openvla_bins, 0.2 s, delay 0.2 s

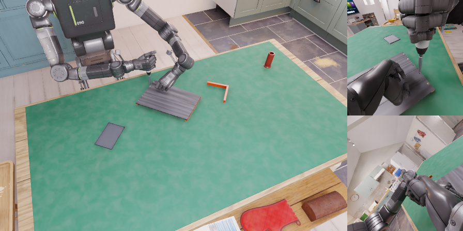R -106 -344 1398, 60 -65 47, 79 40 -46, 0, tips 64 95 80, 22 40 71, 5 38 71, -12 35 68, -28 43 72. L -81 -173 1493, -38 35 85, 60 -61 52, 3, tips 17 -33 106, 18 -60 108, 7 -43 74, -10 -41 66, -21 -39 60. Base. Camera 1826, 1 -65 -76

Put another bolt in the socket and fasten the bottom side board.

128 128 129 128 128 128 0 128 128 128 128 128 128 128 128 128 128 128 128 128 128 128 128 128 128 128 128 128 11 128 128 128 128 128 128 128 128 128 128 128 128 128 128 128 128 128 128
